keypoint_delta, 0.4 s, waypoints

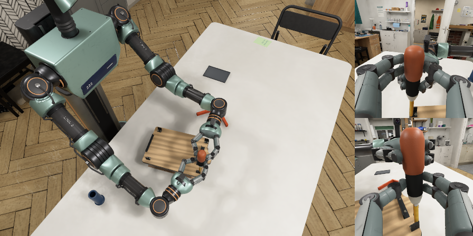R 45 886 376, 66 1 75, 75 0 -66, 22, tips 0 -19 144, 12 20 146, -12 20 146. L 53 839 387, -36 2 -93, -93 0 36, 28, tips 0 23 145, 12 -22 145, -12 -22 145. Base. Camera 1088, -4 83 56, 100 5 0

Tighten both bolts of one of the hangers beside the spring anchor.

R500498500510500490489500509t500530485i500472488m500473488 L500498500515501495487502506t500468484i500524491m500523492 B500500500
